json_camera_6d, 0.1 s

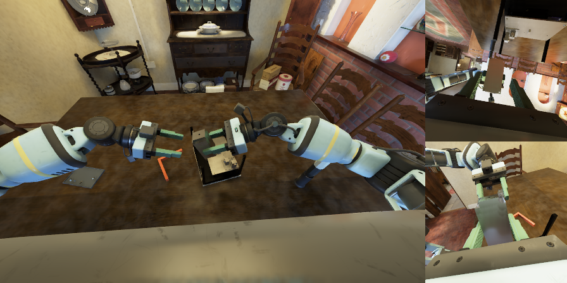R -19 9 466, -93 28 24, -6 -76 65, 50. L -111 12 462, 93 19 31, -6 -76 64, 63. Base. Camera 633, 0 -64 -77
{"right": {"position": [-0.019, 0.009, 0.466], "rotation": [-0.361, -0.587, -0.725, -0.061, -0.761, 0.646], "gripper": 0.050}, "left": {"position": [-0.111, 0.012, 0.462], "rotation": [-0.355, 0.617, 0.702, -0.059, -0.764, 0.642], "gripper": 0.063}, "base": [0.000, 0.000, 0.000]}

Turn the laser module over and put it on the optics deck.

{"right": {"position": [-0.018, 0.008, 0.466], "rotation": [-0.361, -0.580, -0.730, -0.061, -0.766, 0.640], "gripper": 0.040}, "left": {"position": [-0.112, 0.013, 0.461], "rotation": [-0.364, 0.615, 0.699, -0.059, -0.764, 0.642], "gripper": 0.063}, "base": [0.000, 0.000, 0.000]}
